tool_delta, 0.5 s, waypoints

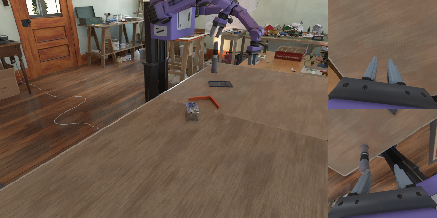R 352 248 1650, -32 94 9, -76 -20 -61, 62. L 630 432 1602, 0 100 0, -89 0 -46, 29. Base. Camera 524, 0 45 89, 100 0 0

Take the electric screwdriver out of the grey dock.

R486455502514529467500 L500500500 B500500500
